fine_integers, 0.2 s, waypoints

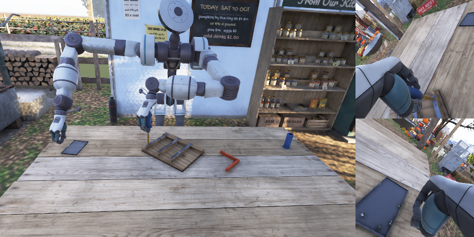R 508 -704 29, 4 -1 -100, 98 -17 4, 0, tips 24 52 132, 28 65 135, 9 56 79. L 556 -173 163, -1 20 -98, -86 49 11, 22, tips 21 -31 153, 33 -74 154, 8 -72 155. Base. Camera 1658 -118 750, -90 10 -43, 9 100 5
50810,-70427,2947,23736,20052,453,0,2396,5223,13205,2783,6522,13474,873,5558,7891,55596,-17327,16265,-15187,26329,2724,2161,2090,-3129,15280,3330,-7411,15402,839,-7249,15459,0,0,0

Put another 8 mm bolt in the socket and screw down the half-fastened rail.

50747,-70462,3000,23703,20057,454,0,2500,5503,13100,2819,6274,13328,869,5559,7881,55817,-17366,16265,-15236,26431,2621,569,2256,-5712,14472,3123,-6202,14981,804,-6072,14946,-19,-14,-7
